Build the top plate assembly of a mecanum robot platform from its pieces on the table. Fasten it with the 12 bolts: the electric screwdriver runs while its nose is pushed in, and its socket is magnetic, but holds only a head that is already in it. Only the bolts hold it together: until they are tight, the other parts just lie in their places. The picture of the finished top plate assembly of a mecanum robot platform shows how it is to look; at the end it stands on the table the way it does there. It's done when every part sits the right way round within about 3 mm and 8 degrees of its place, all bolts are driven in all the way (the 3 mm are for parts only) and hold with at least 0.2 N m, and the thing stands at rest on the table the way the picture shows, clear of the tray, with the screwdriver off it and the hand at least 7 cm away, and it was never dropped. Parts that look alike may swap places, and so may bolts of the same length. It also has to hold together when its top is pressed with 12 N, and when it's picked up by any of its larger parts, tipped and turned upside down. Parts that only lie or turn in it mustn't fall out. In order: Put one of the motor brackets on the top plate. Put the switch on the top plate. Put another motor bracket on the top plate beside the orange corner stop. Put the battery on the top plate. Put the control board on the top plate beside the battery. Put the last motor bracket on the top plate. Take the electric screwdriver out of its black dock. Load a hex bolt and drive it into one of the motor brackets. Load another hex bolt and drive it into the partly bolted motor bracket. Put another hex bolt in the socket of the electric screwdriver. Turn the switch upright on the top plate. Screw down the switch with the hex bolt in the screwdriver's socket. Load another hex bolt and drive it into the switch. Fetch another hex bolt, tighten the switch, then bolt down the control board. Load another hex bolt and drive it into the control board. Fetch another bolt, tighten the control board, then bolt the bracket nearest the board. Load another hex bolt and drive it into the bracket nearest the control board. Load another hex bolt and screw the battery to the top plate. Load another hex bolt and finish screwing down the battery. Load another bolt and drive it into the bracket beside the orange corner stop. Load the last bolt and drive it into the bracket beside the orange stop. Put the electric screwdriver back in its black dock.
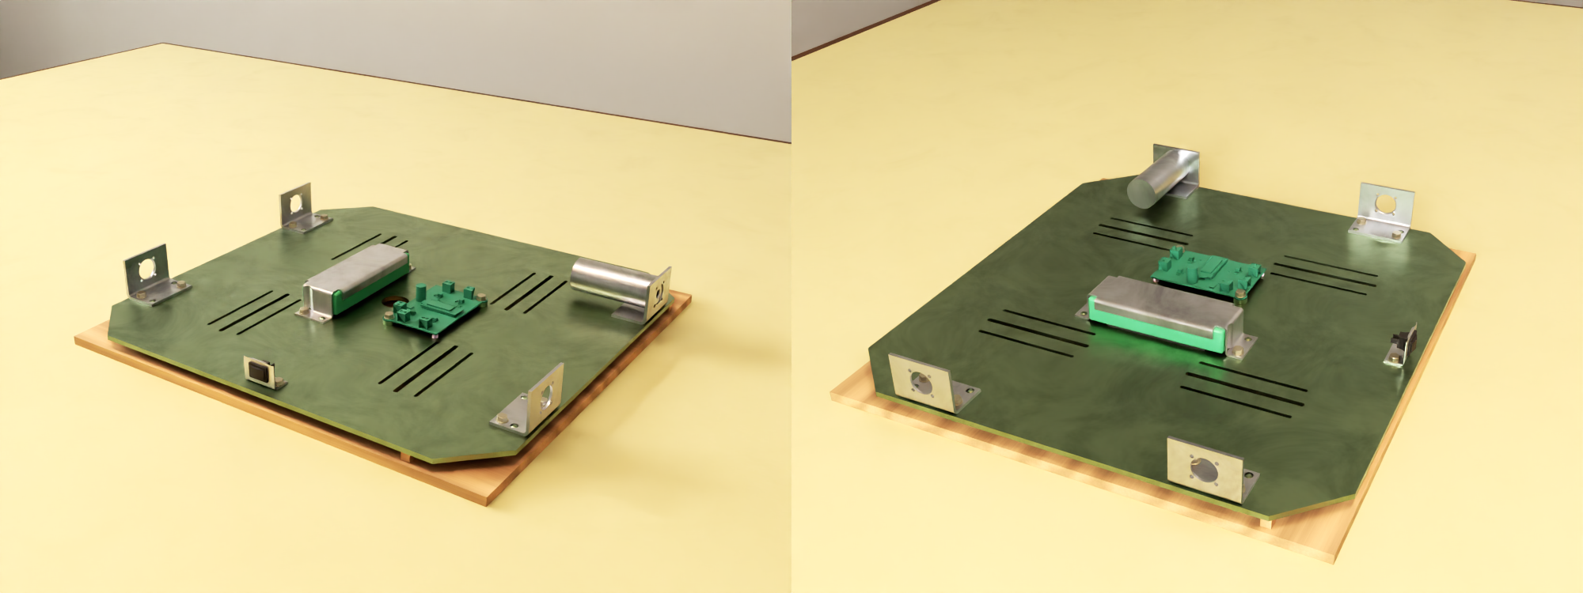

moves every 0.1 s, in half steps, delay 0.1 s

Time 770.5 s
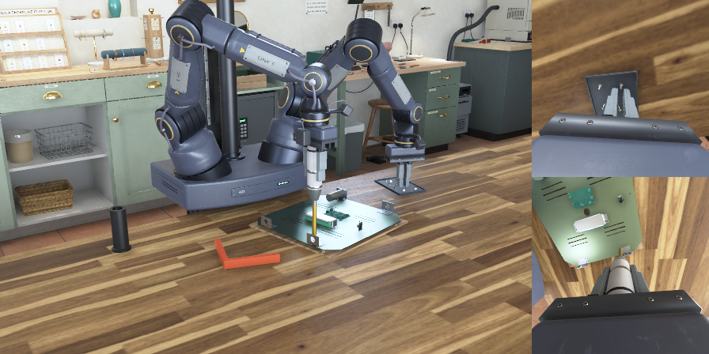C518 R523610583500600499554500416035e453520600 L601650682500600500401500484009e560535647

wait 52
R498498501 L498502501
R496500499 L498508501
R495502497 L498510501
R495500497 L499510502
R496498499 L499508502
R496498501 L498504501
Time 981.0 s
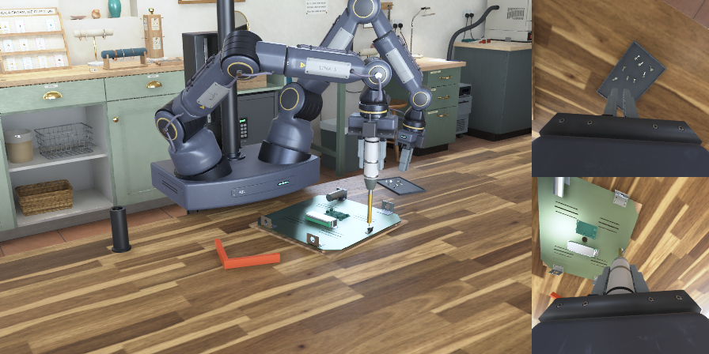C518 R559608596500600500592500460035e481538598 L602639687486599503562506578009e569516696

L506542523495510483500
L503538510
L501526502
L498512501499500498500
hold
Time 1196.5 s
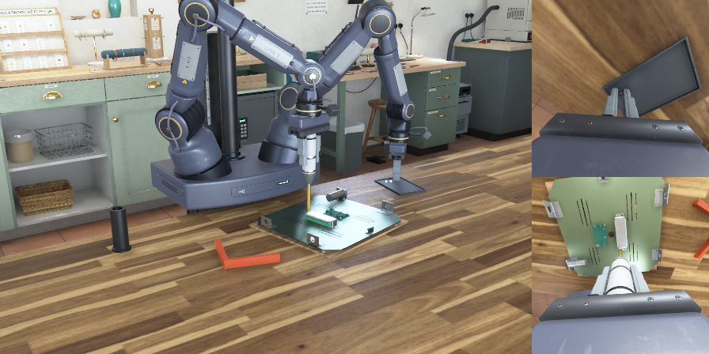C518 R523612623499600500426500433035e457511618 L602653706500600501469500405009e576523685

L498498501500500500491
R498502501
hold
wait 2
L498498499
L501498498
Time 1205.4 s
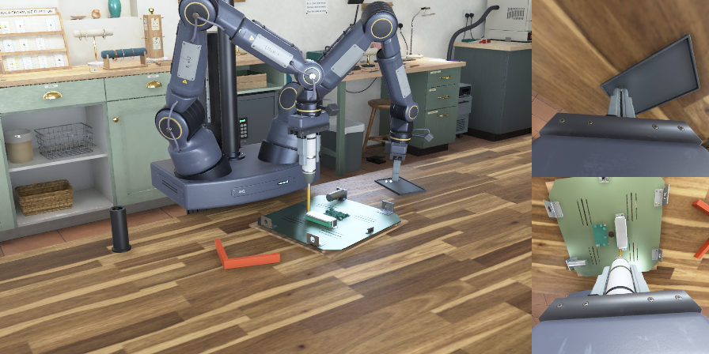C518 R523612623500600499426499433035e457511618 L600653706493600502471500404002e577525680

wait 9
R498498501
R500498500
hold
R500498500
R498500501
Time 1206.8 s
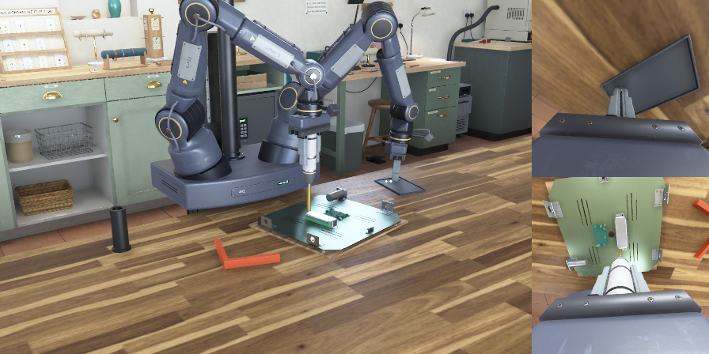C518 R524612623499600500426499433035e458511618 L600653706493600502471500404002e577525680

hold
R496500501
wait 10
R496498501
hold
R496498499
hold
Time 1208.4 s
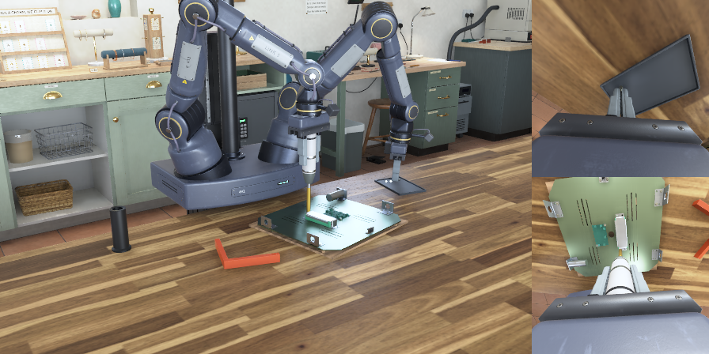C518 R523612623500600500426500433035e457511618 L600653706493600502471500404002e577525680

R498500501
R499500502
hold
hold
hold
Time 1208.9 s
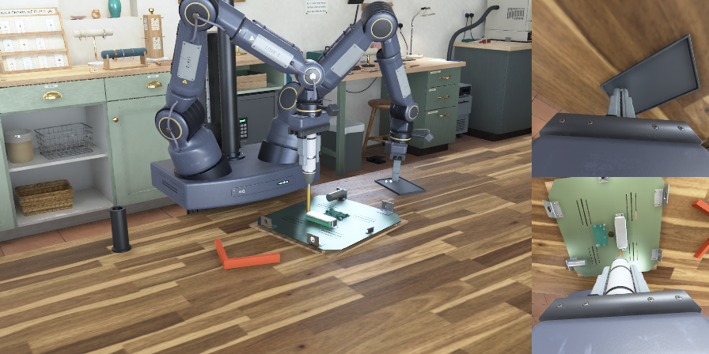C518 R523612623499600500426499433035e457511618 L600653706493600502471500404002e577525680

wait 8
R500498500
hold
R500498500
R498498501
R496498501
hold
hold
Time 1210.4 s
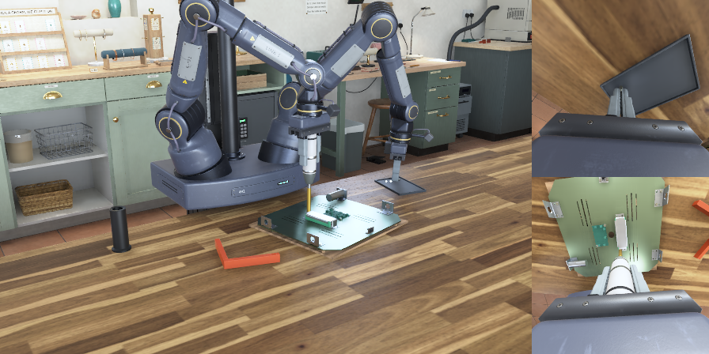C518 R523612623499600500426499433035e458511618 L600653705493600502471500404002e577525680

hold
hold
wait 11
L498498501
R499500502 L498488501
R497502503 L498474501
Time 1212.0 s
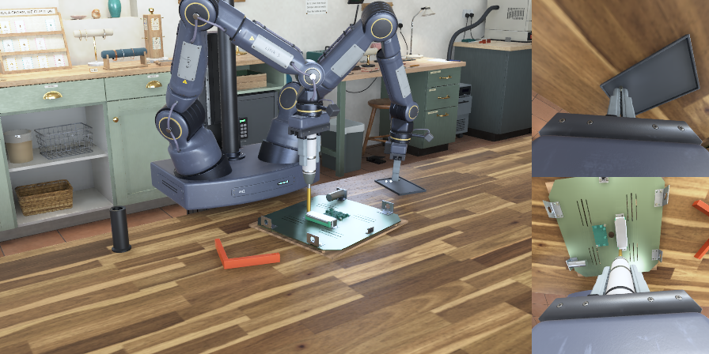C518 R523612623499600500426499433035e457511618 L601653705493600502471500404002e577525680

R497504503 L496460493493506496500
R496506501 L493452481486516493500
R496508501 L488458470481522491500
R498508501 L483468459479524489500
R498508501 L481476453476524488500
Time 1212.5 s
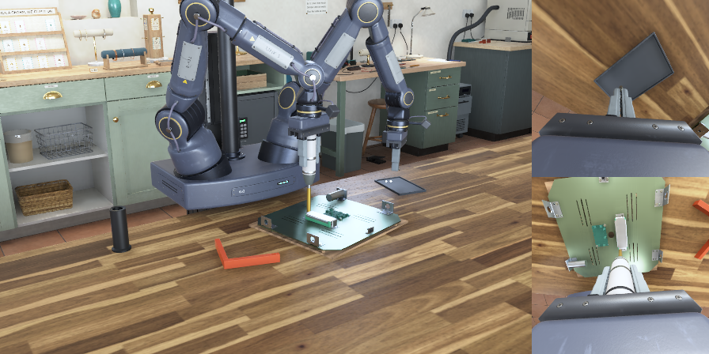C518 R523613623500600499426499433035e458511618 L599643700498600491460491409002e568516687

L482478449476526488500
L479480445474526488500
L477482444474526488500
L476484442474524488500
L476486442477524490500
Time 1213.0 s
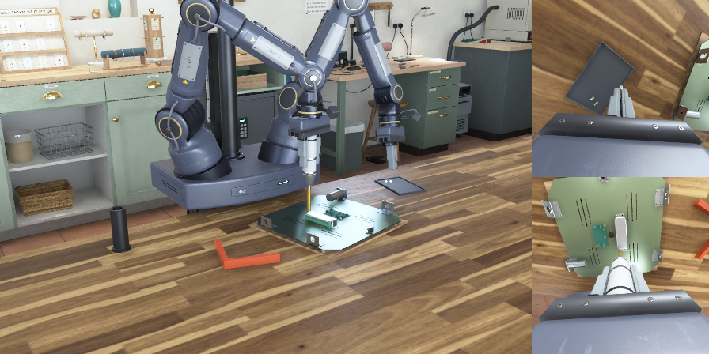C518 R523613623499600499426499433035e458511618 L594638686505595468437478425002e560510703

L475488438476526488500
R496506501 L473488439474526488500
L473486439474524488500
R497506503 L473486439476524488500
L471488437476526488500
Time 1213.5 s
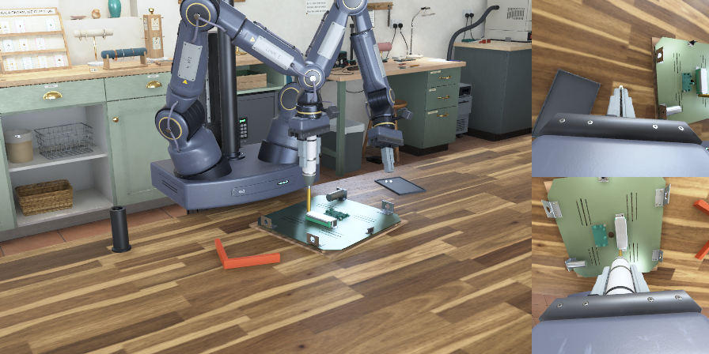C518 R523614623500600499426499433035e458511618 L587635669504584446419471448002e561511706

L469492438476526488500
R496506501 L469492438474526488500
L469490438474526488500
L469488438476526488500
R496506501 L471488437476524488500
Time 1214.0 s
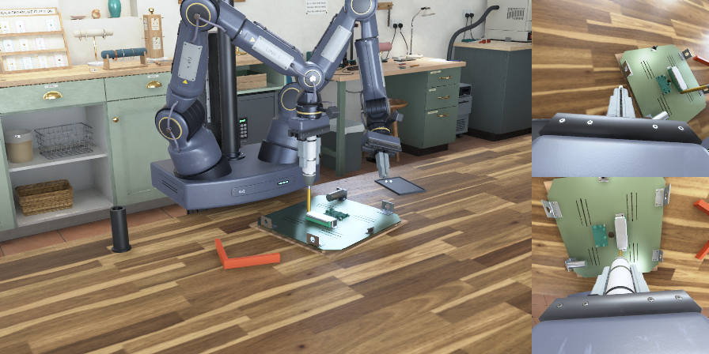C518 R523614623500600499426499433035e458511618 L579632651497569428407472477002e568514702

L471490437476524488500
R499506502 L469490438477526490500
R499506502 L467488436474526488500
L470486440474526488500
R496506501 L471486444477524490500
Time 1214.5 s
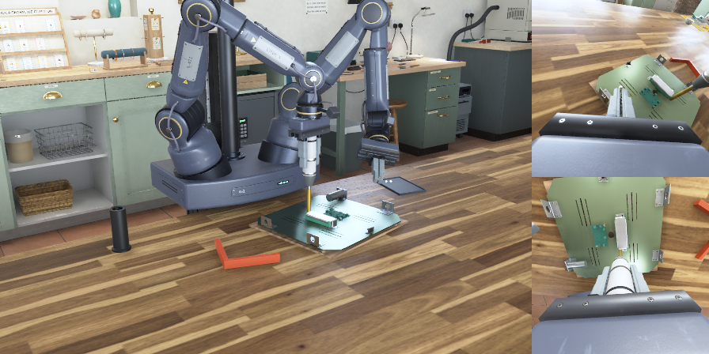C518 R523614623499600499426499433035e459511618 L571630633485552416402481506002e576521694

L471488444476524488500
L469488444476526488500e518528460
L471486446477524490500
L473486451481520491500
R497506503 L476488457486514493500
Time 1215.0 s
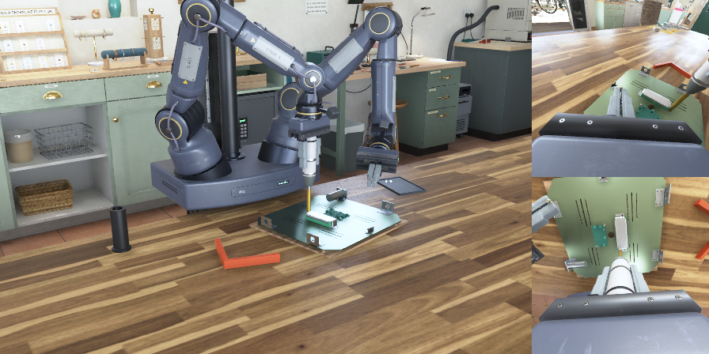C518 R523614623499600499426499433035e458512618 L564627618469535412405495531002e581528684

L483492467491508496500
L489494480
L491496490
hold
hold
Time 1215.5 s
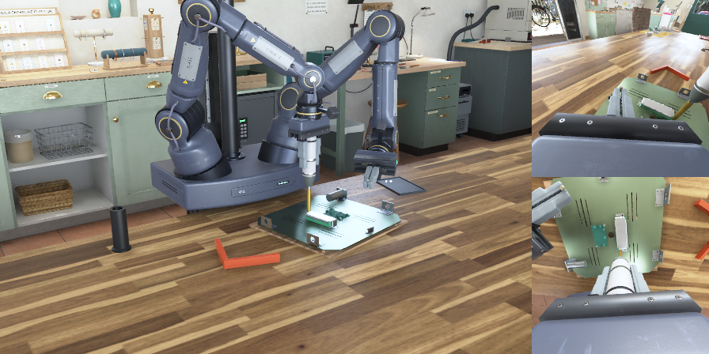C518 R523614623500600499426499433035e458512618 L560625611465531411407499536002e582530680

hold
hold
hold
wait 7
R496496501
R496484501
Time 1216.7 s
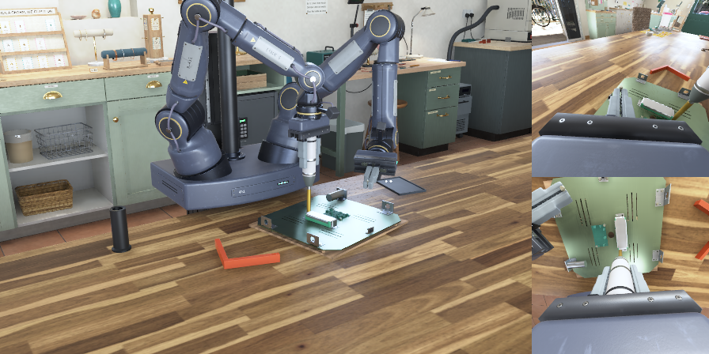C518 R523614623500600499426499433035e458512618 L560625611465531411407499536002e582530680

R497468503
R499444504
R510424499
R523410494
R538406488
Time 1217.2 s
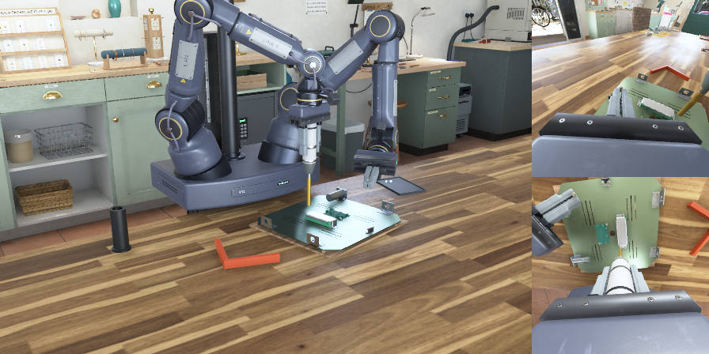C518 R524603623499600500426499433035e454510620 L560625611465531411407499536002e582530680

R553414480
R564422477
R571428477
R578434475
R582446474
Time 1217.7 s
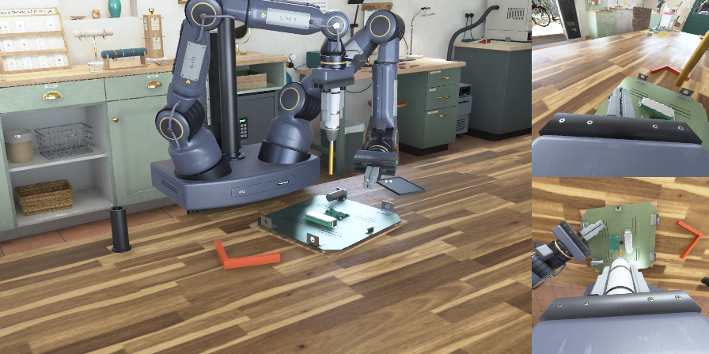C518 R540580618499600500426499433035e462512620 L560625611466531411407499536002e582530680

R582472474
R574502476
R547526483 L498498501
R515540494e515518486
R498534499
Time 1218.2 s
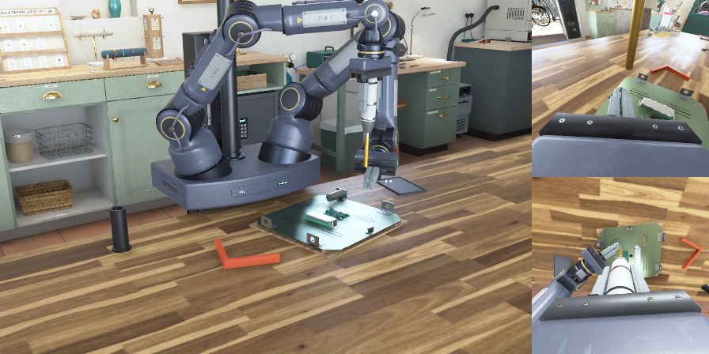C518 R560577611499600500426499433035e482522620 L561625611465531411407499536002e582530680

R496520501
R497506503
L499498502
hold
hold
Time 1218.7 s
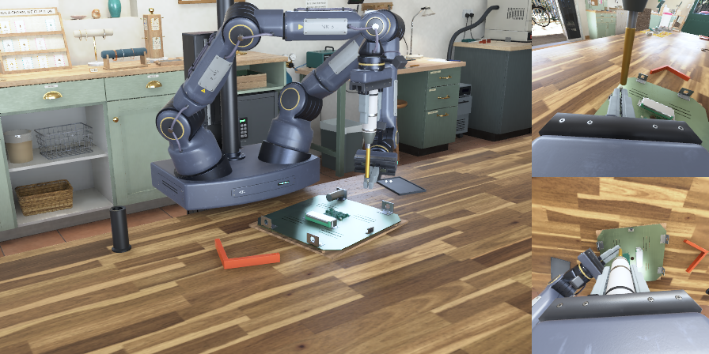C518 R560583611499600500426499433035e482523618 L561625611465531411407499536002e582530680

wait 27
R498498501
R501502502
R501502502
R500500500
R498500501
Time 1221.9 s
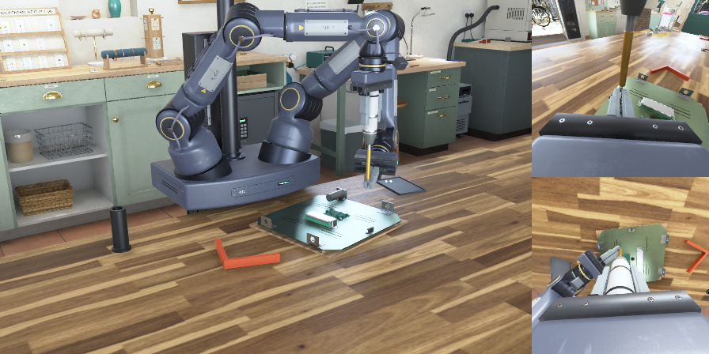C518 R561583611499600500426499433035e482523618 L561625611465531411407499536002e582530680

R498500501
R498500501
R498500501
R496500501500492500500
R496500501500478500500
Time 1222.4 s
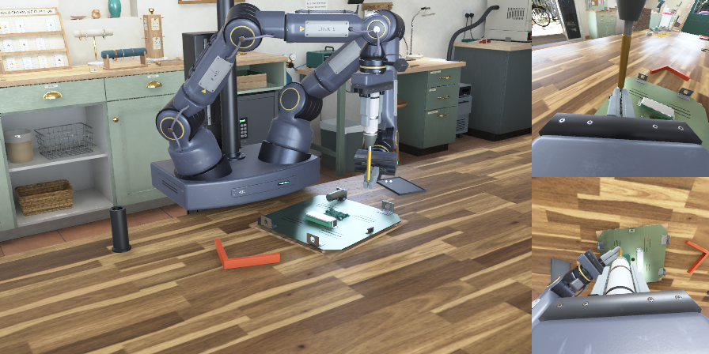C518 R561584611499600500427499432035e482524618 L561625611465531412407499536002e582530680

R496500501500466500500
R496500501500462500500
R496500501500462500500
R496498499500464500500
R496498501500462500500
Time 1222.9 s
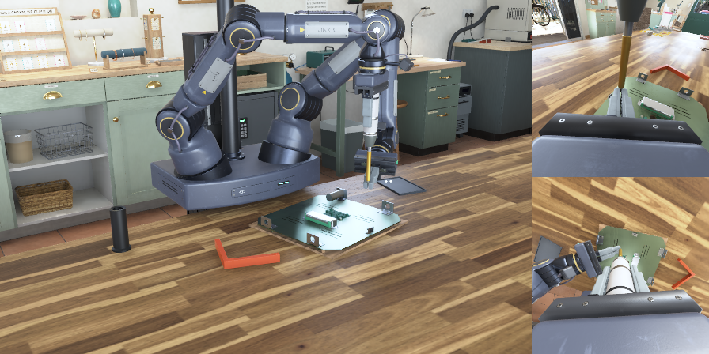C518 R561585611499600500452500412035e482524616 L561625611466532412407499536002e582530680

R496498501500462500500
R498500501500462500500
R498498499500462500500
R496496501500462500500
R496496501499462498500
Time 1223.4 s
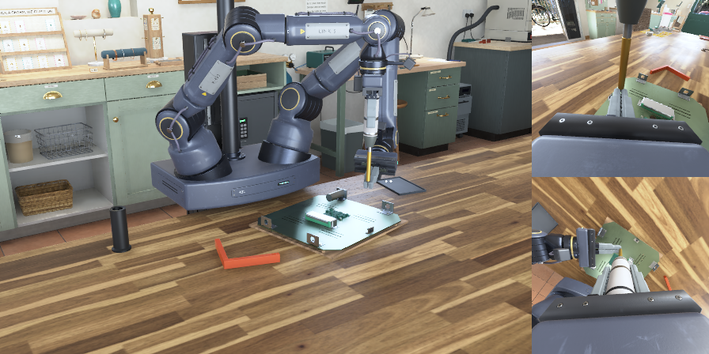C518 R561585611499600500486500401035e482525614 L561625611466531411407499536001e582530680

R496496501499462498500
R498496499500462500500
R498496499500462500500
R498498501500464500500
R496498501498462501500
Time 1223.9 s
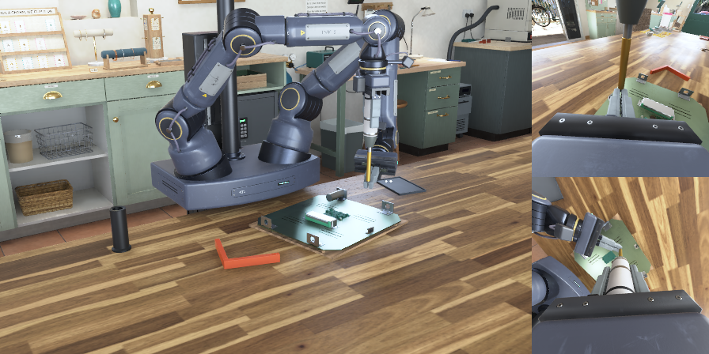C518 R561585611500600501523501403035e482527612 L561625611466531411407499536001e582530680

R497496503498462499500
R496496501499462498500
R498496499500462500500
R498496499500462500500
R498498501500464500500
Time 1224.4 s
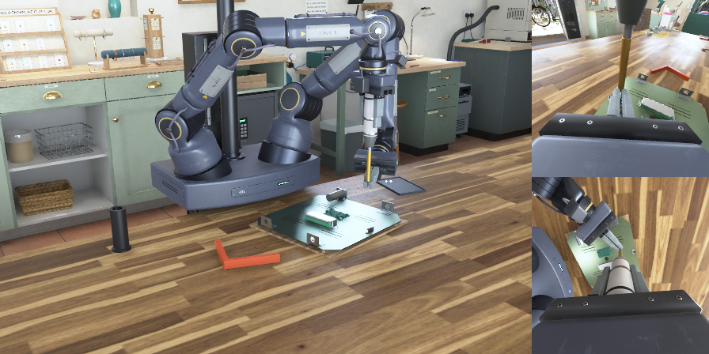C518 R560585611499600501556501417035e482528611 L561625611466531411407499536002e582530680

R496496501499462498500
R496496501499462498500
R496496501499464498500e503510487
R498496501500464500500
R498496501500470500500
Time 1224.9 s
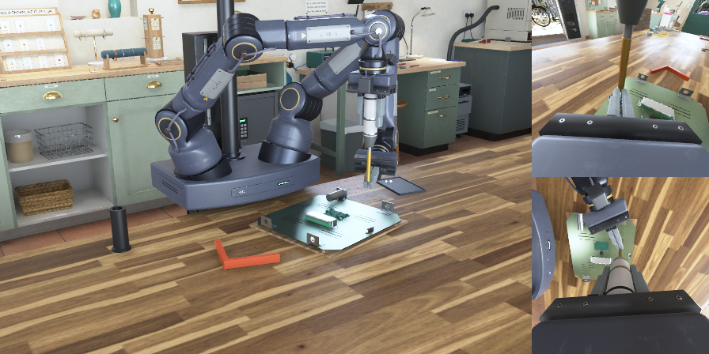C518 R560585611500600500582500443035e482529609 L561625611466531411407499536002e582530680

R498496501499484498500
hold
hold
hold
hold
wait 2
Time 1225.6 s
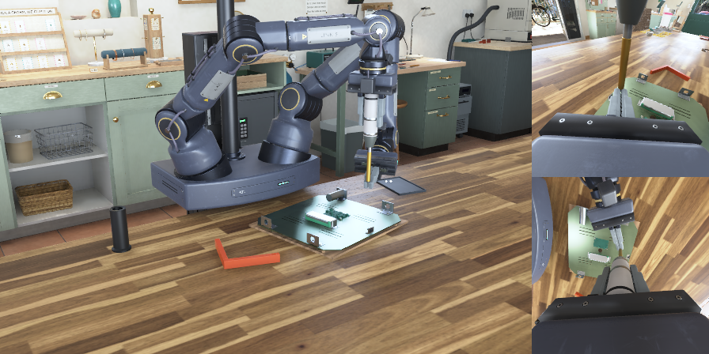C518 R560585611500600501587501451035e482530608 L561625611466531411407499536001e582530680

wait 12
L498500501500502500514
L496500501500502500509
L496498501
R496496501 L496498501
hold
hold
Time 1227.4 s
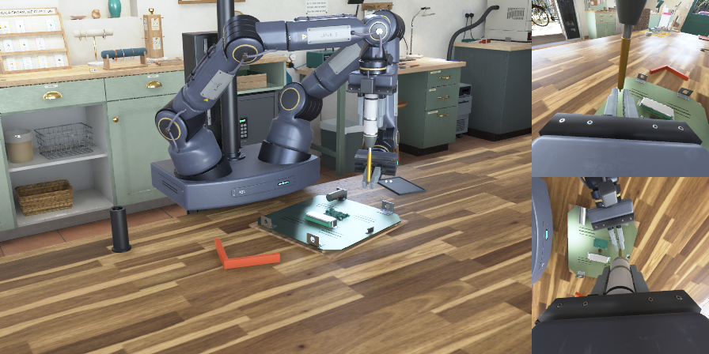C518 R560585611500600501587500451035e482530608 L561625611465531412407499537010e582530680

L499498502
R498492501 L503500512
R496484501 L507500525501498498500
R494474502 L516502545508496498500
R492468500500502500500 L523502562515496496500
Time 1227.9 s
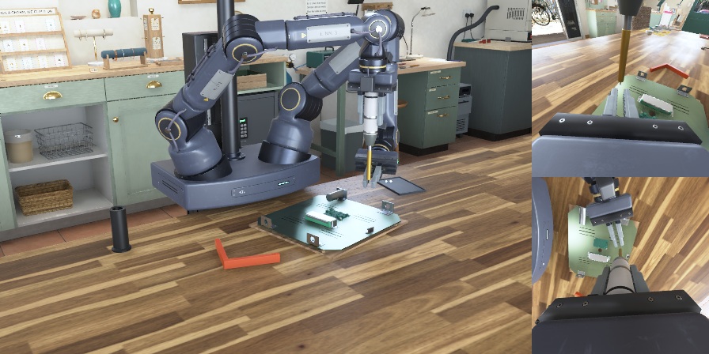C518 R560583611500600501587500451035e482530608 L562625615466533412407499536010e582530682

R484470496500510500500 L527506571526494495500
R475476490500516500500 L529508577531492494500
R465492484500520500500 L527508580533492493500
R459510484500522500500 L527508580533492493500
R454524481500522500500 L533506584533492493500
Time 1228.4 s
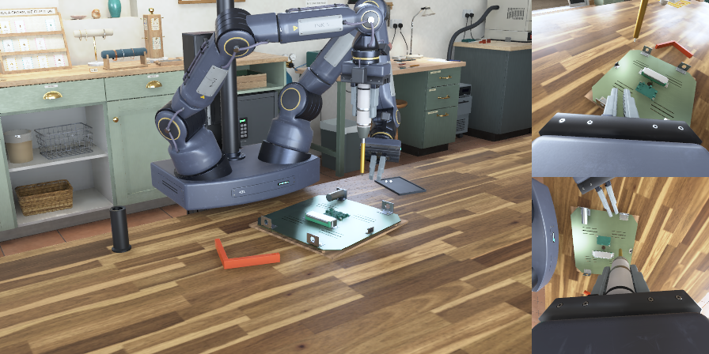C518 R555579608500600501580500441035e477526608 L570627636474556421404496529010e574519693

R452532482500522500500 L533504586533492493500
R455536485500522500500 L531506587533492493500
R457542487500522500500 L530508591535492493500
R463546487500522500500 L532508591535492493500
R470546487500522500500 L535510586534492495500
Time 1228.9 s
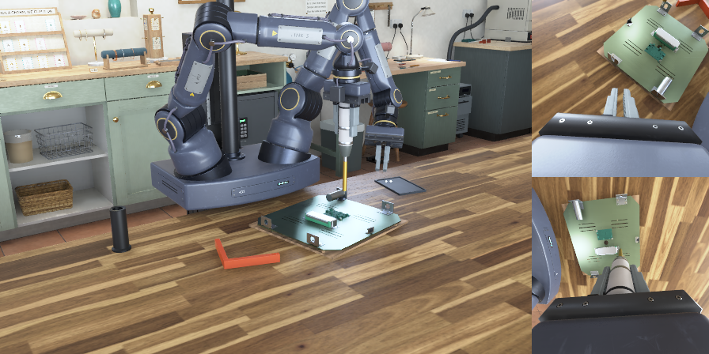C518 R543590604501600500566500425035e466522604 L580630660484579441402494519010e562511704

R474544488498520501500 L536512588536492495500
R481540491500518500500 L535514586535492493500
R486538493500514500500 L534516588535492493500
R491534496500510500500 L531520585535492493500
R494528500 L529524579533492493500
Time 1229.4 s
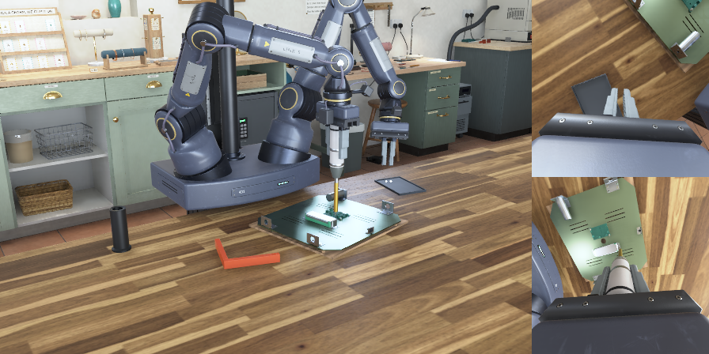C518 R538603601500600500553500415035e462523602 L589634684492595468401495509010e557509708

R494522502 L530528575533492493500
R496516501 L525532564533492493500e530514449
R496512501 L518536551530494494500
R498508501 L510542537521496494500
R498504501 L503542520512498497500
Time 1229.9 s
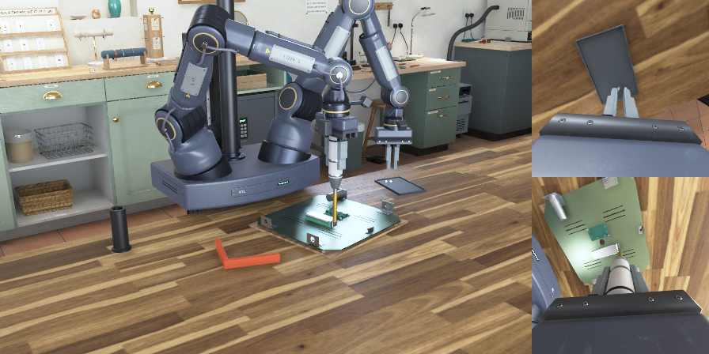C518 R538609601500600500552500414035e463524601 L597643701499600496400499502010e564512698

L498530509506498498500
L495518503
L494506502
hold
hold
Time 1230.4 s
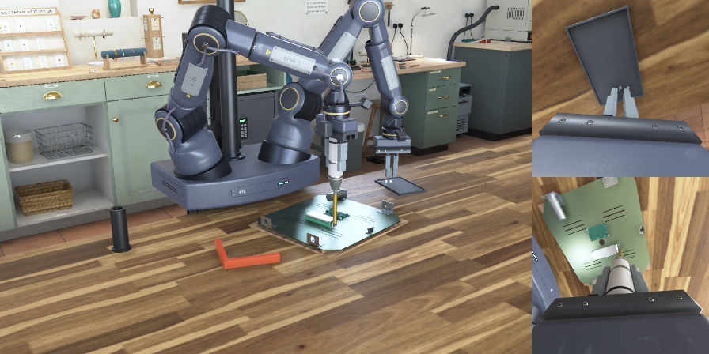C518 R538610601500600500552500414035e464524600 L596649703500600500400500501010e570517693

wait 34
L498500501500500500497
R497500503 L498506501500496500500
R495502503 L498512501500492500500
R495502503 L498512501500496500504
R494500502 L498508501
L498504501499500498500
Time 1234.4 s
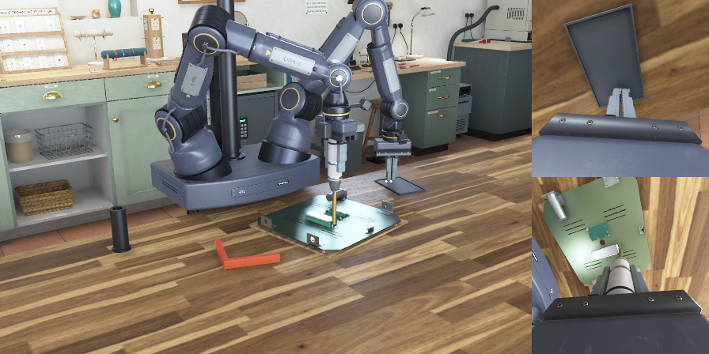C518 R537611602500600500552500414035e464524600 L596651703500600500400500497004e573519693

R498498501 L498502501
R498500501 L500502500
R498500501
R496500501 L502502499
R499500502 L504502501
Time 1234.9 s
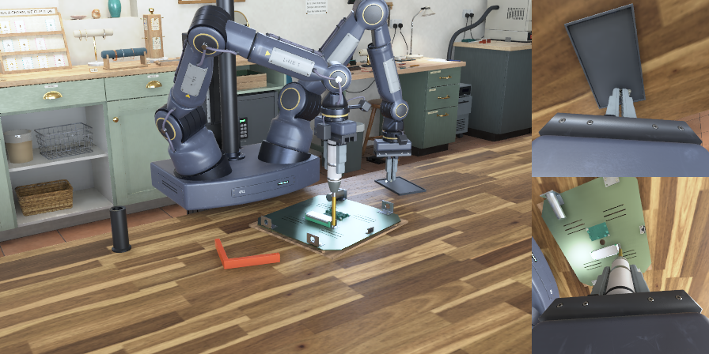C518 R537611601500600500552500414035e464524600 L597652703500600500400500497004e573519693

R499500502 L504502501
R498500501 L502502499500500500505
hold
R498500501 L500500500
L498496501
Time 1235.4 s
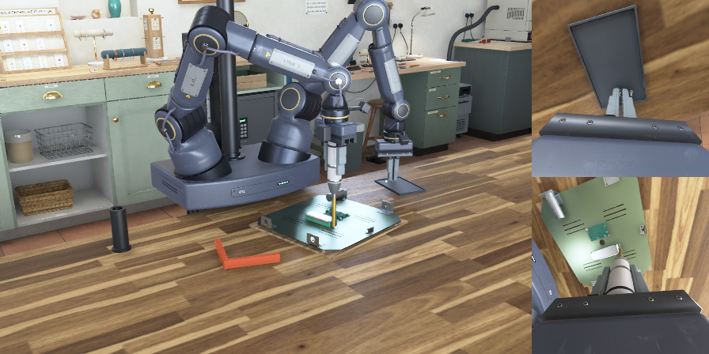C518 R537612601500600500552500414035e464525600 L598652703500600500400500497004e573519693

R498500501 L497490503502500499500
L498490507508500500500
L498492507510500499500
R498502501 L500494506508500500500
L500496506506500500500
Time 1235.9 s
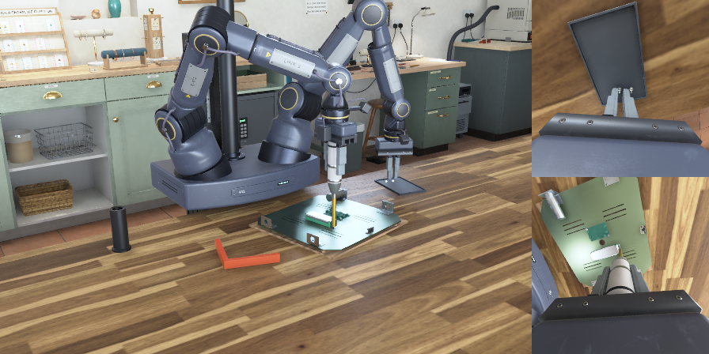C518 R537612601500600500552500414035e464525600 L598650703500600505400500497008e572519689

hold
hold
hold
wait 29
R496498501 L498500501500498500500
R497496503 L497506503500494500500
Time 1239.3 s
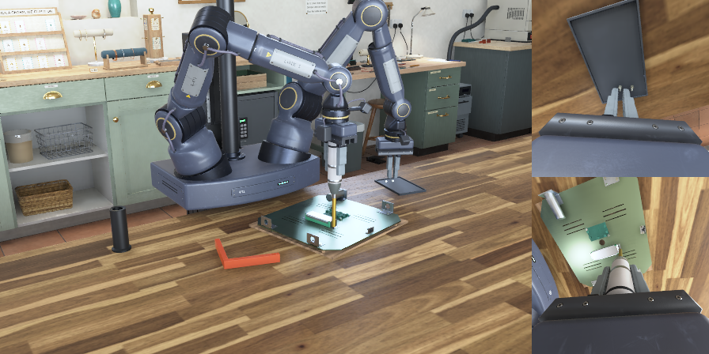C518 R537612602500600500552500414035e464525600 L598650704500600507400500497008e571519687

L497508505
R497498505 L499508504
R497498503 L499506504
R496498501 L499504502
L499502502
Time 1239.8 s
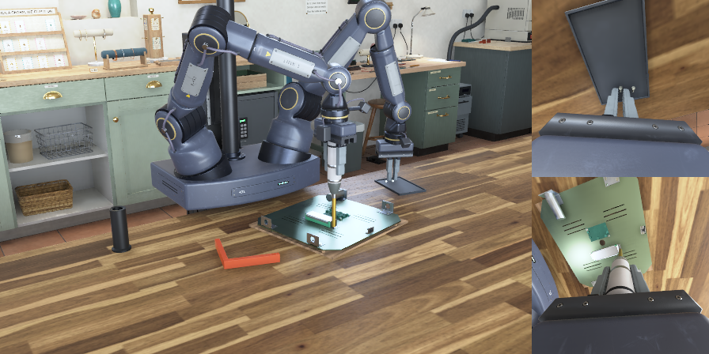C518 R537612602501600499552499414035e464524600 L598652705500600507400500494008e574521687

R498500501 L498502501
L496500501
hold
hold
L498498501499498498492
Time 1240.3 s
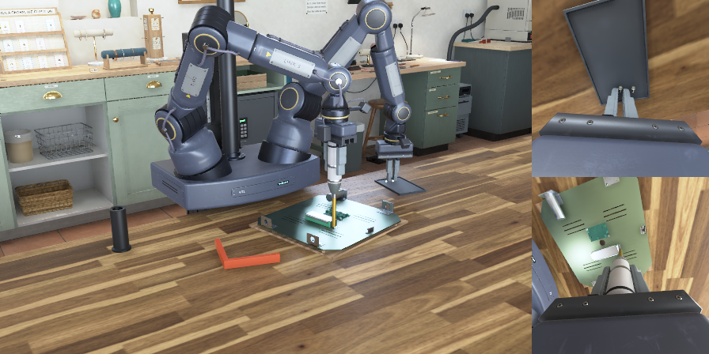C518 R537612602500600500552499414035e464524600 L598653705500600507400500495008e574521687

hold
L498500501500500500500
hold
hold
hold
